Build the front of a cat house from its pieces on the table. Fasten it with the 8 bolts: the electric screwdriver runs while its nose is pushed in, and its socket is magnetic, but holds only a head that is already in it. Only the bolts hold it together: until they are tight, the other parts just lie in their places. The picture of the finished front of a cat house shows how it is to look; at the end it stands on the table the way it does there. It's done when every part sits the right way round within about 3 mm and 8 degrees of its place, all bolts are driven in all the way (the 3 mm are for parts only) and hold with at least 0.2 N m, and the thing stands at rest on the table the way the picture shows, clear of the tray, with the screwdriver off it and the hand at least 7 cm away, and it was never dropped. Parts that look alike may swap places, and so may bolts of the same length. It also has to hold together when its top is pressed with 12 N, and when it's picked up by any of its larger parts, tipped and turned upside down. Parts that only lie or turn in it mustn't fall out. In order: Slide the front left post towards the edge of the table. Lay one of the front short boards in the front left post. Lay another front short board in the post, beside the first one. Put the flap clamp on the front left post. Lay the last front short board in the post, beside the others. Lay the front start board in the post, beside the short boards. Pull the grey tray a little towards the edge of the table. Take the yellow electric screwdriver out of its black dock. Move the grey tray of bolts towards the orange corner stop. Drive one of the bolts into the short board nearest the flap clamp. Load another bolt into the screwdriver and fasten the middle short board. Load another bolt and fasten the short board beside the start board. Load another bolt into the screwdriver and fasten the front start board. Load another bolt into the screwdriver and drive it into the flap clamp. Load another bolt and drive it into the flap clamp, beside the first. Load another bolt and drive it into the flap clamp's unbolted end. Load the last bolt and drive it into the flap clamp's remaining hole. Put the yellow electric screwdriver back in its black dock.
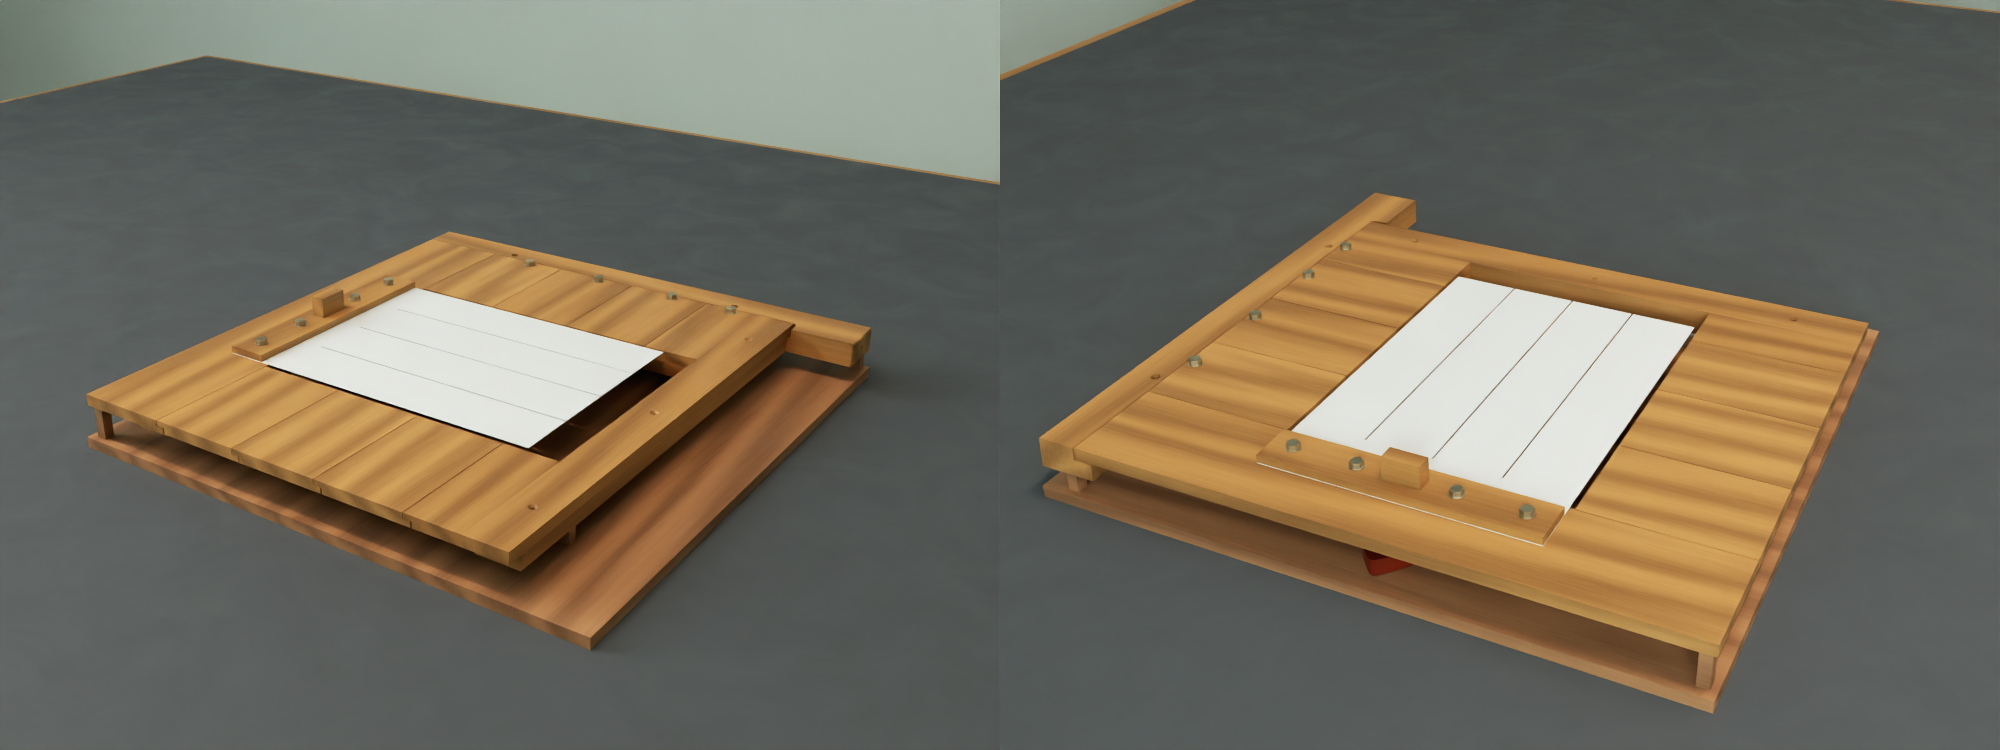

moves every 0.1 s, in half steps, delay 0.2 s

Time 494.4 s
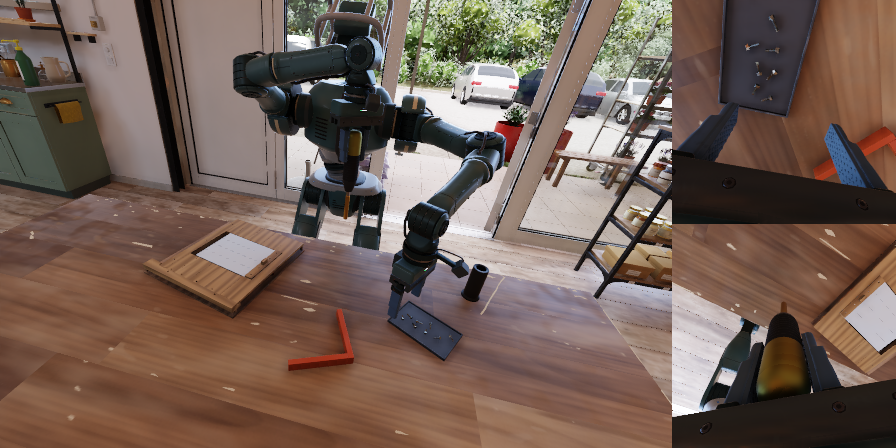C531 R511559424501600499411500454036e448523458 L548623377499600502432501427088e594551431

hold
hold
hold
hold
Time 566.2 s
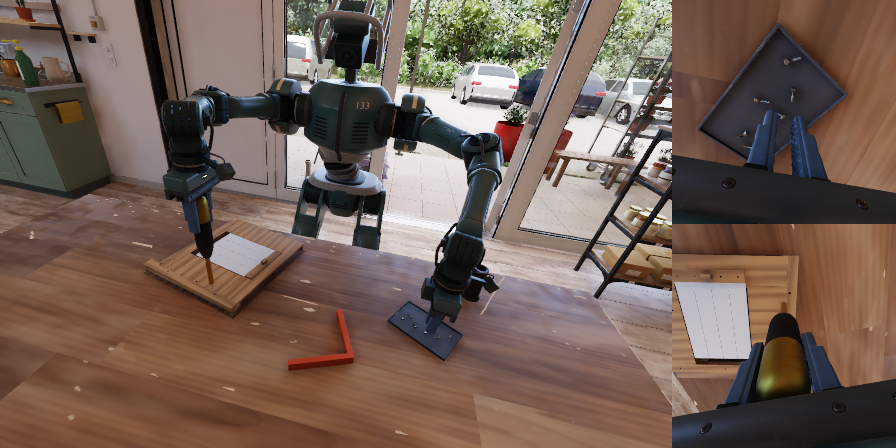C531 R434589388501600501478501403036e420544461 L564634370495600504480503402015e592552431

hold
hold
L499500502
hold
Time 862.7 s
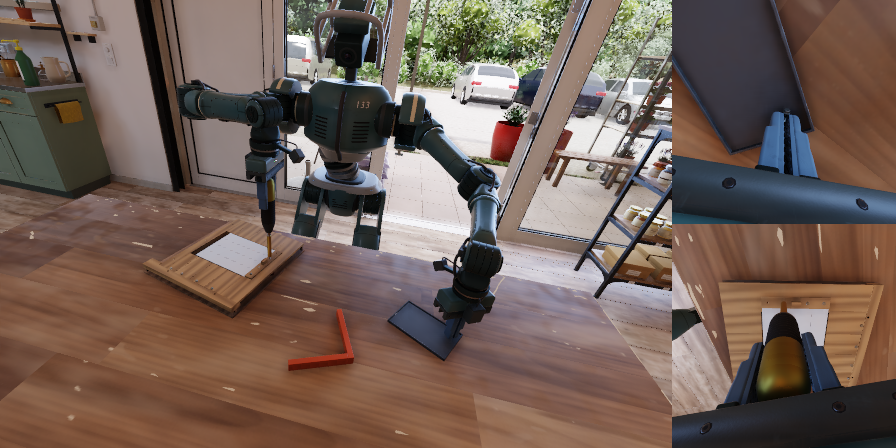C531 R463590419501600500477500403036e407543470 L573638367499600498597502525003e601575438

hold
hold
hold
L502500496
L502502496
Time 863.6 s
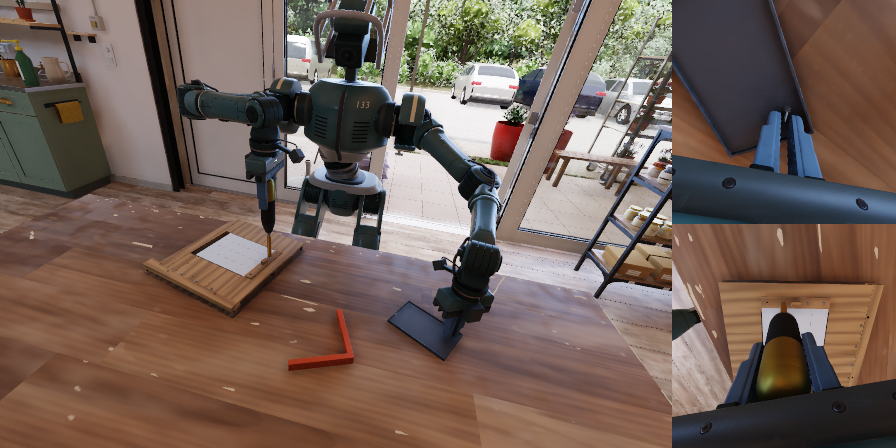C531 R463590419501600500477500403036e407543470 L573638367499600498597502525009e601575438

L500500500500500500496
hold
hold
L499500502
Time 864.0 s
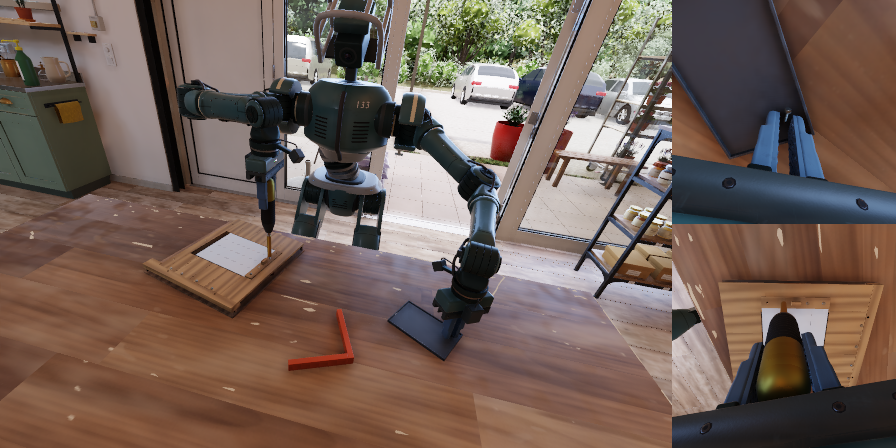C531 R463590419501600500477500403036e407543470 L573639367499600498597502525011e601575438

L500500504
L499502506
L500504504
L498504504
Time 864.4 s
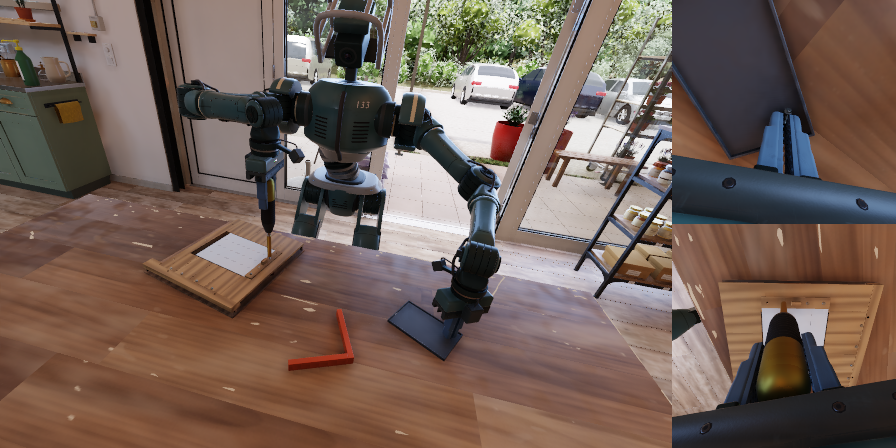C531 R463590419501600500477500403036e407543470 L573639367499600498597502525004e601575438

L499502502500500500495
hold
hold
hold
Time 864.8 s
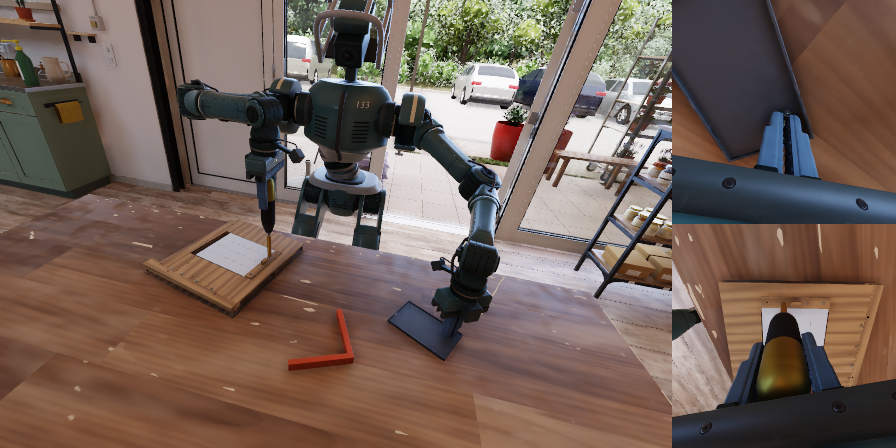C531 R463590419501600500477500403036e407543470 L573639368499600497597502525004e602575439

hold
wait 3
Re503558493 Le506486496
hold
hold
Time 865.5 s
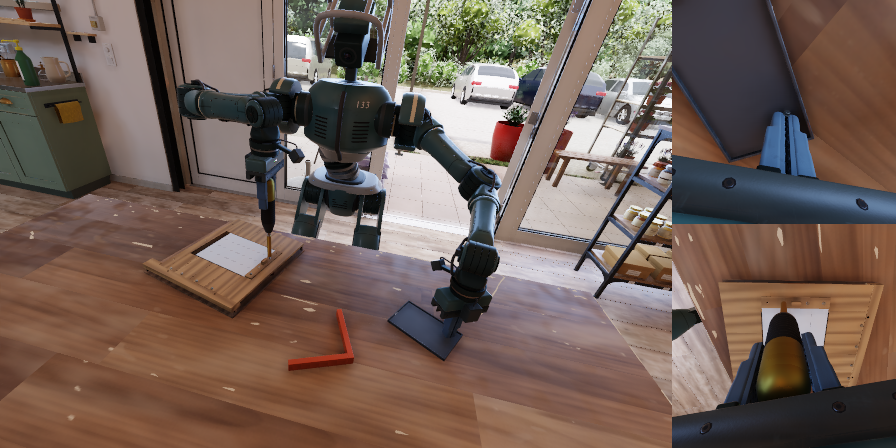C531 R463590419501600500477500403036e407543470 L573639368499600498597502525001e602575439

hold
hold
hold
R502504501 L502486501
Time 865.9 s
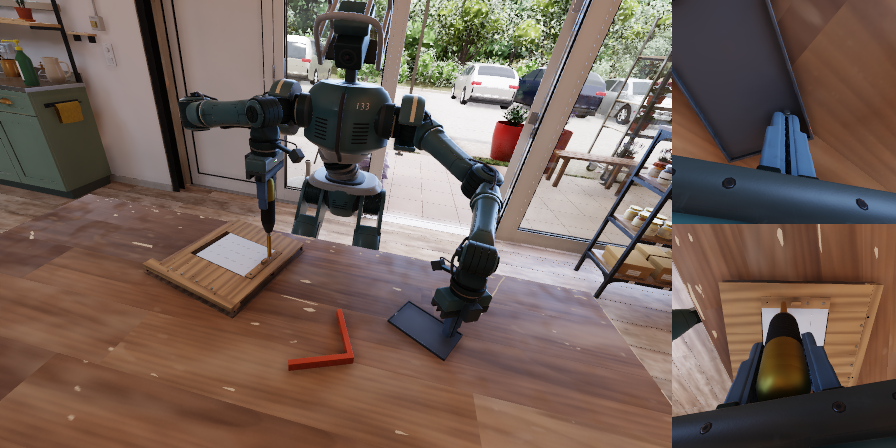C531 R463590419501600500477500403036e408550469 L573639368499600498597502525001e603574438

R502512501 L498468504501498503500
R499514502 L475456519506494511500
R499512502 L448456540512490521500
R500512500 L431462554519488526500
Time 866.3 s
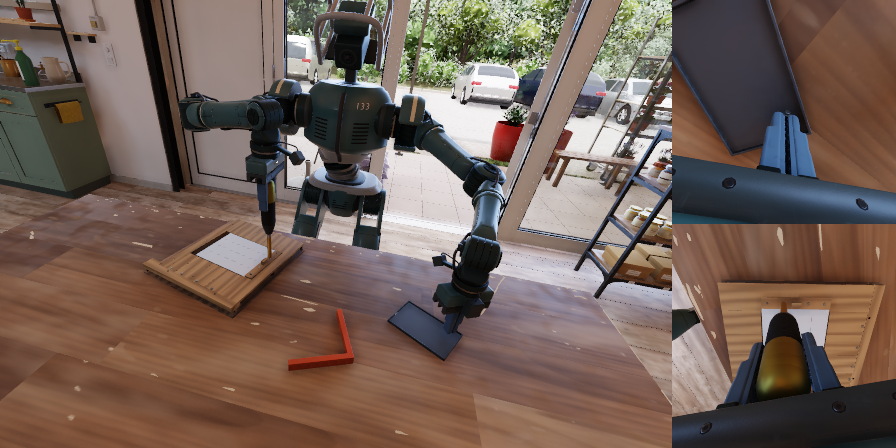C531 R463591419500600500477500403036e408551469 L572635369497600498597503526001e604572438

L423466561523486531500
R501508498 L417470563526484534500
L414470566528484535500
R500508500 L414474566530486536500
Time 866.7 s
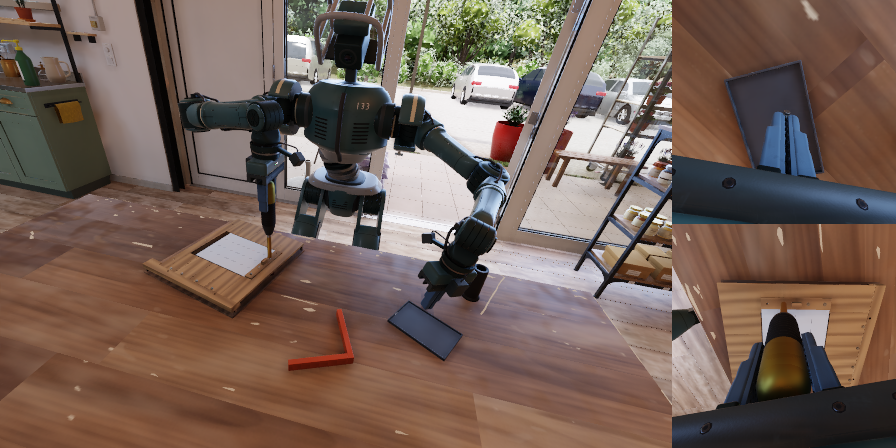C531 R463592419500600500477500403036e408551469 L558627380478597510592518536001e607572440

L414478566531486539500
R499510502 L413482563534486540500
L413484563536486541500
L413484563537488539500
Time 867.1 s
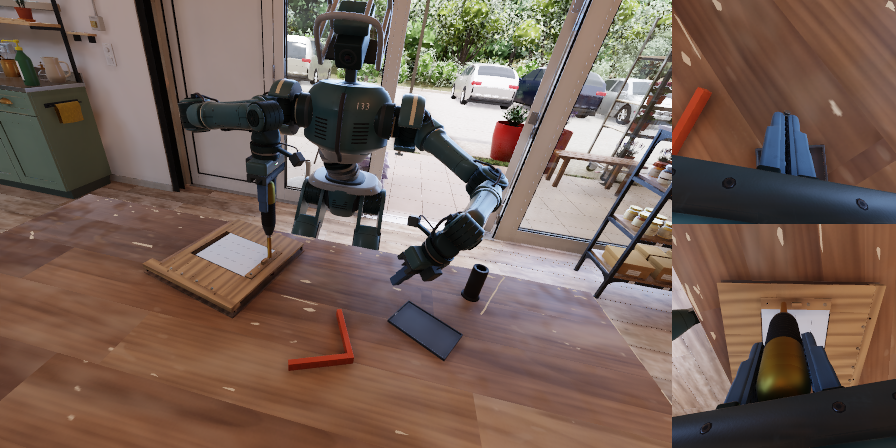C531 R463592419500600500478500403036e408551469 L541622393452584525580531551001e609576442

R500510500 L417484565537490539500
L418482566538490538500
L419482568538492538500
R498508499 L424482564538492536500
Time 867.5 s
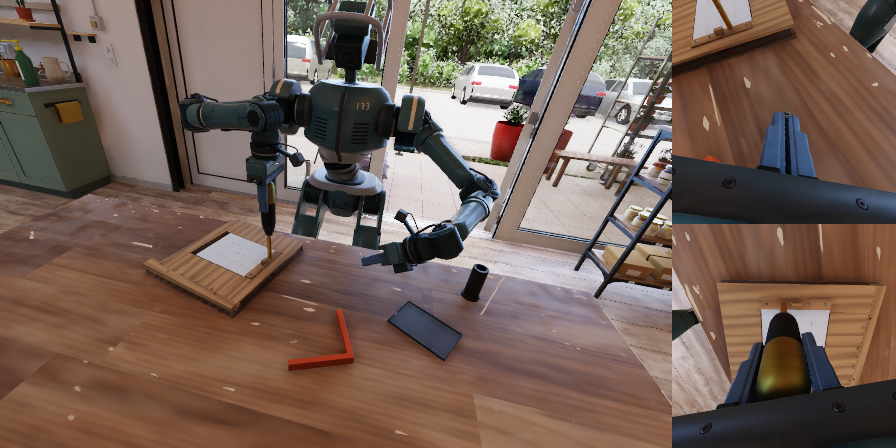C531 R463592419500600500478500403036e408551469 L524619405428558539566537566001e608584445

L426482558537494535500
L439486546531496528500
L456492532521498521500
L476496518512498512500
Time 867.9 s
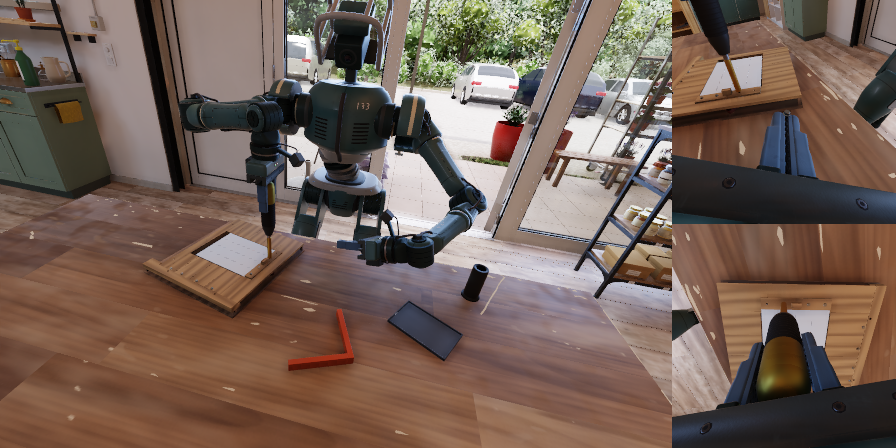C531 R463592419501600500478500403036e408551469 L508615418416527546553533578001e604595450

R500510500
L499500502502500501500
hold
hold
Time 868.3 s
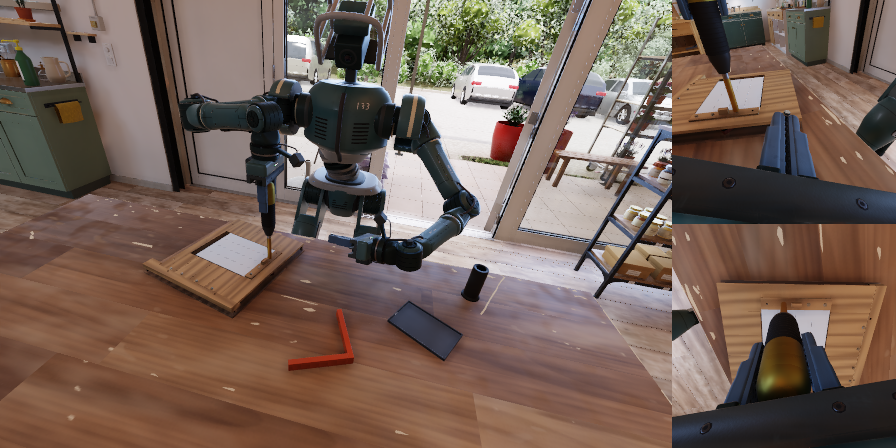C531 R463592419501600500478500403036e408551469 L504615421413517547550530581001e602599452

R500510500
hold
hold
hold
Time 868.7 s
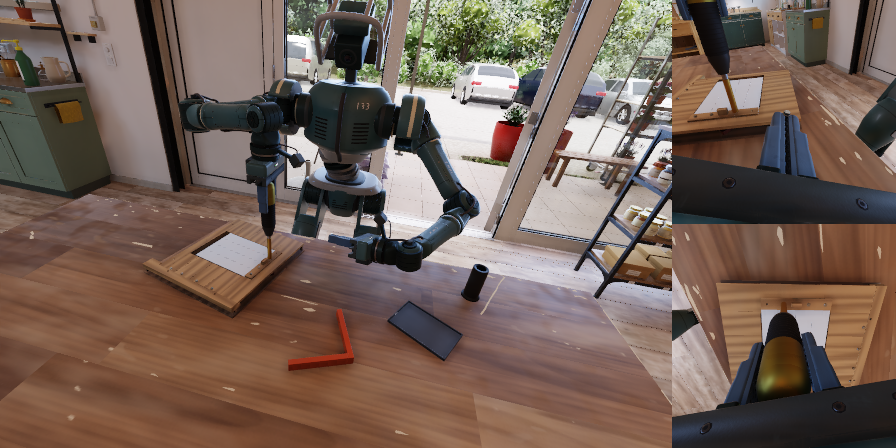C531 R463593419501600500478500403036e408551469 L504615422413516547550530581001e602599452

hold
hold
hold
hold
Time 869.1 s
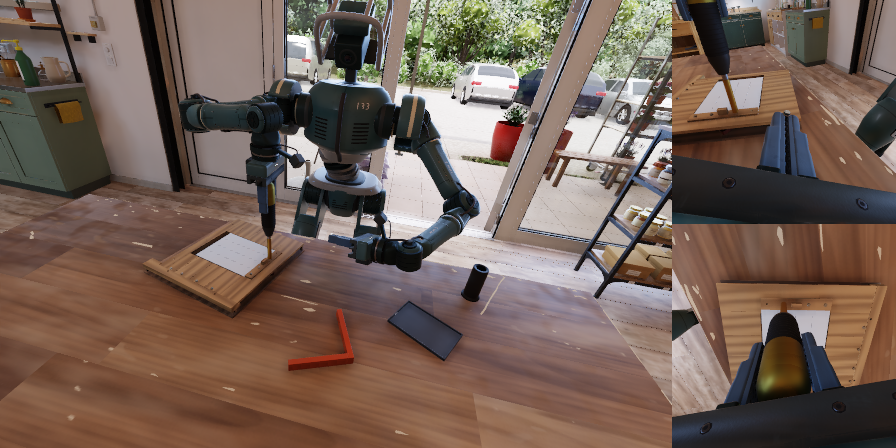C531 R463593419501600500478500403036e408551469 L504615422413517547550530581001e602599452

hold
hold
R500508500
hold
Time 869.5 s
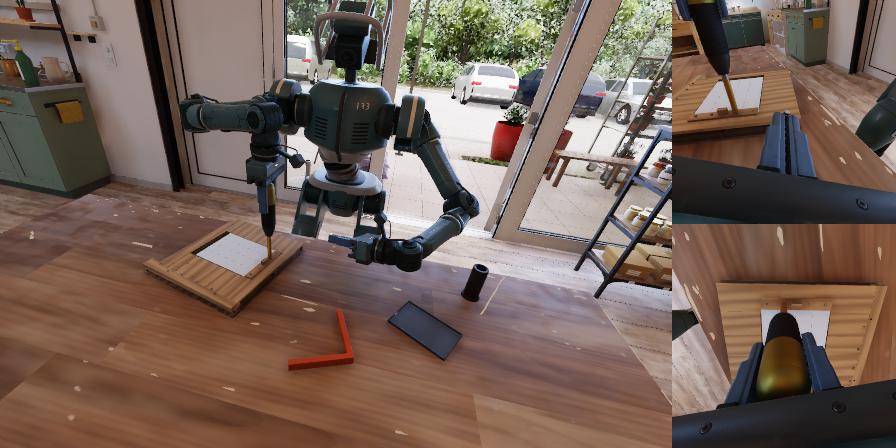C531 R463593419501600500478500403036e408551469 L504615422413517547550530581001e602599452

hold
R500508500500502500500
hold
hold
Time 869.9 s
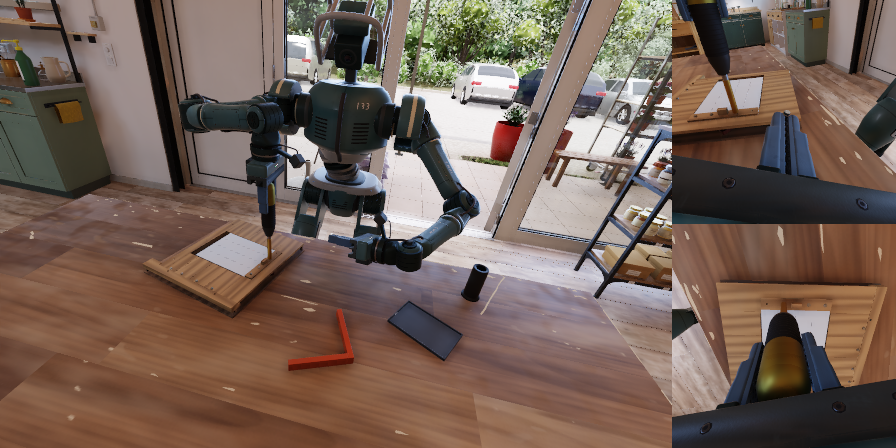C531 R463593419500600500478500402036e408552469 L504615422413517547550530581001e602599452

hold
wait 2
R500502500
R500496500
R500496500500498500500
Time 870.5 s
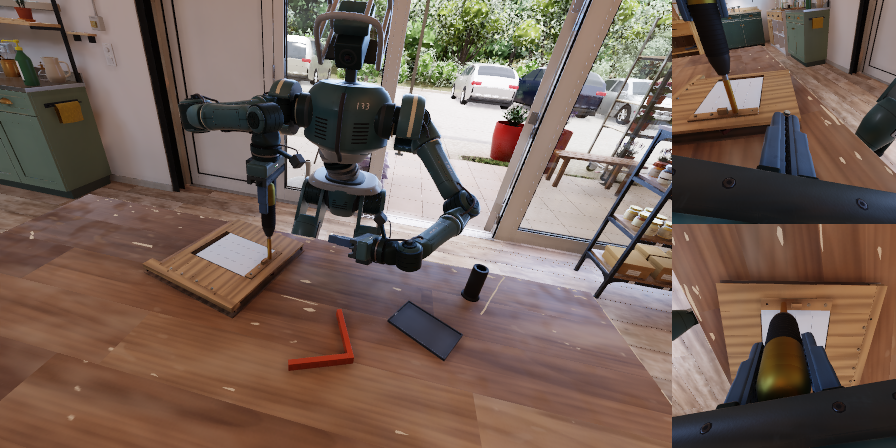C531 R463593419500600500477500403036e408552469 L504615422413517547550530581001e602599452

R500498500500496500500
R498498499500496500500
hold
R500490500
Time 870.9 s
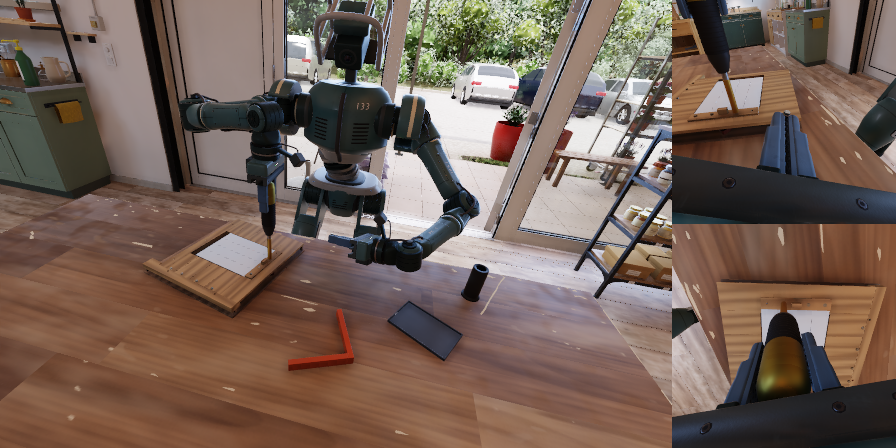C531 R463592419500600500479500402036e408551469 L504615421413517547550530581001e602600452

R502482501
R502480501
hold
hold
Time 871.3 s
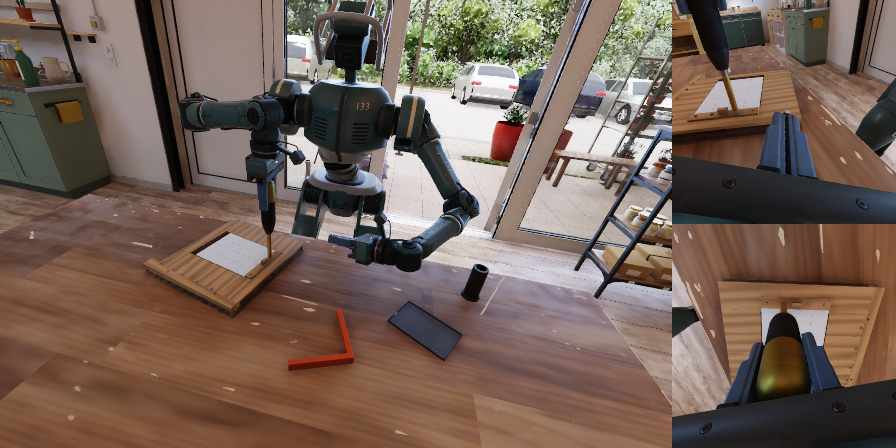C531 R463591419500600500480500402036e408551469 L504615421413517547550530581001e602599452

hold
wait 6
R500488500
R500472500e500480500
R510450502500504500500e507456499 Le502494496
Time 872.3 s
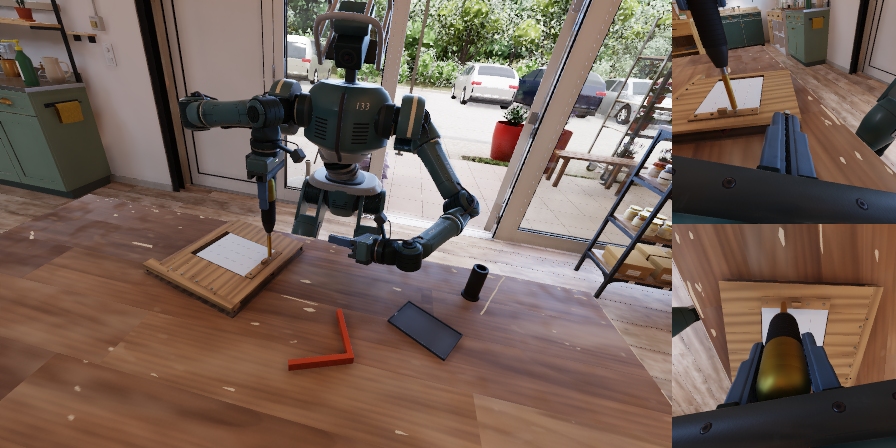C531 R463590419500600500480500402036e408550469 L504615421413517547550530581001e602599452

R524432505500512500500e518438495
R548434507500524500500e531434490
R568444510500538500500
R583464517500546500500
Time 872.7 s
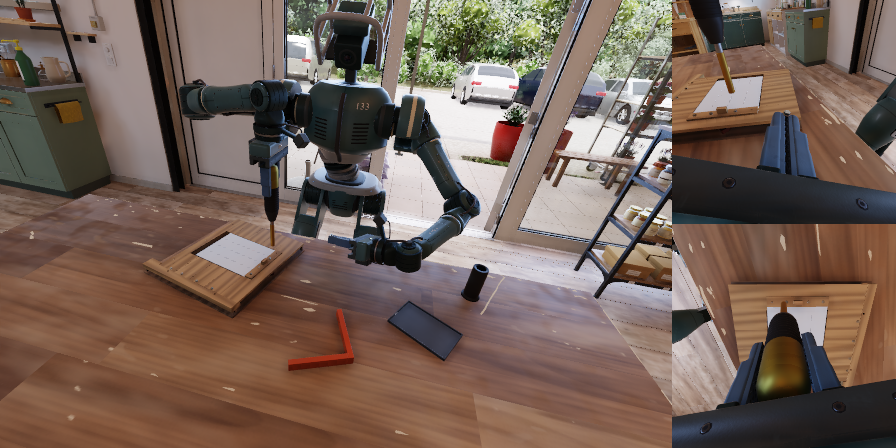C531 R466579420500600500474500404036e410543468 L504615421413516547550530581001e602599452

R589472517500550500500
R590476516500550500500
R588480515500550500500
R585482516500550500500
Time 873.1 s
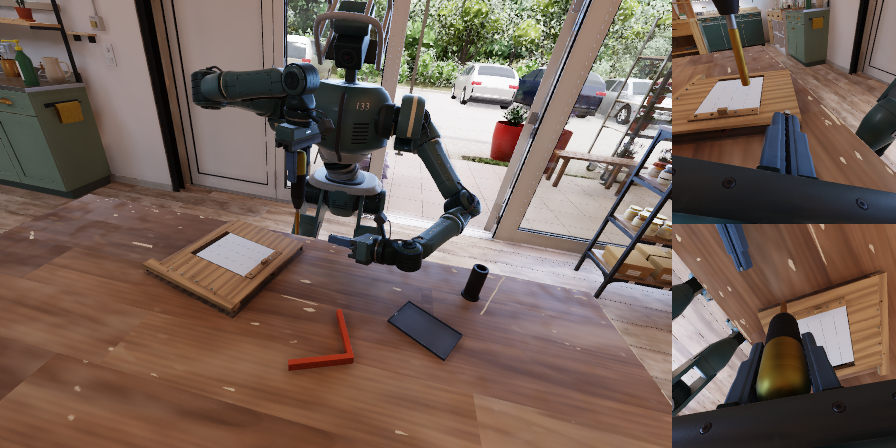C531 R483572423500600500444500417035e420534463 L504615421413517547550530581001e602599452

R579484515500548500500
R562492514500536500500e546480491
R538504509498522499500
R515508505498510499500
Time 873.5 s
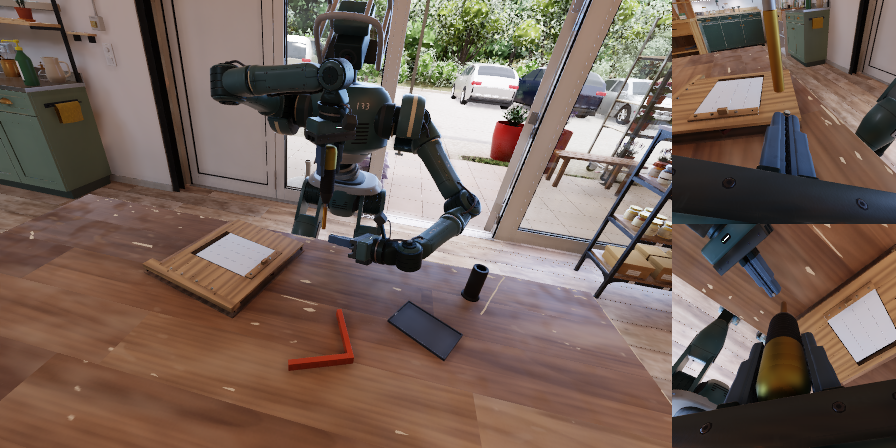C531 R499569426500600501421500439035e434529459 L504615421413517547550530581001e602599452

R504506502
hold
hold
hold
